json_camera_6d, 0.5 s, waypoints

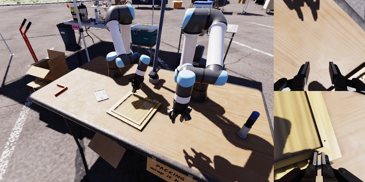R -21 -8 1206, -31 85 43, -63 -52 58, 6. L 231 160 813, 3 80 60, -98 14 -14, 40. Camera 773, -3 -80 -60
{"right": {"position": [-0.021, -0.008, 1.206], "rotation": [-0.713, 0.091, -0.695, -0.630, -0.517, 0.579], "gripper": 0.006}, "left": {"position": [0.231, 0.160, 0.813], "rotation": [0.191, 0.585, -0.789, -0.981, 0.136, -0.137], "gripper": 0.040}}

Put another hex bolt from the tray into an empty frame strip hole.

{"right": {"position": [-0.021, -0.006, 1.207], "rotation": [-0.713, 0.091, -0.695, -0.630, -0.517, 0.579], "gripper": 0.006}, "left": {"position": [0.231, 0.160, 0.813], "rotation": [0.191, 0.585, -0.788, -0.981, 0.136, -0.137], "gripper": 0.040}}
